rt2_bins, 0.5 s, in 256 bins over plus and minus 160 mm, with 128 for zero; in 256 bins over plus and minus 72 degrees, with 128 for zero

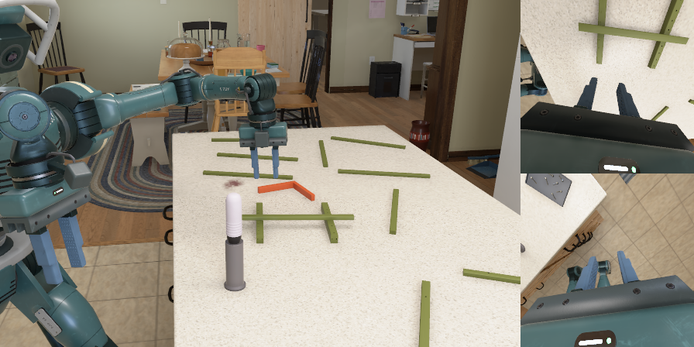R 422 -265 263, 17 0 -98, 0 -100 0, 36. L 469 380 186, 8 0 -100, 96 26 7, 36. Base. Camera 892 -751 622, -34 88 -34, 93 36 0

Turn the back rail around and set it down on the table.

0 128 128 128 128 128 128 171 141 160 107 125 132 193 172 128 128 128
